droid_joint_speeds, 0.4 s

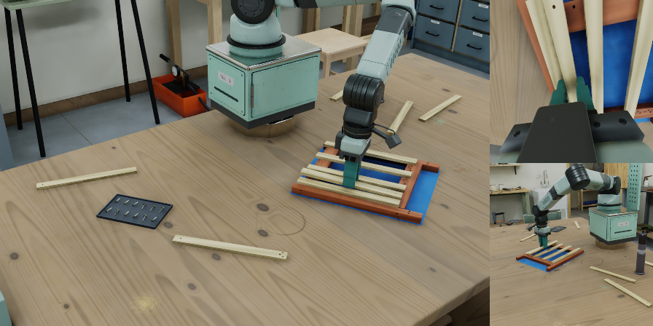R joints -39 76 -58 111 85 54 84, 436 -67 46, -2 -3 -100, -50 87 -2, 20. Camera 1258 -960 778, -71 50 -50, 58 82 0

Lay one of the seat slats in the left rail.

[0.02, 0.02, 0.02, -0.02, 0.01, -0.01, 0.00, 1.00]
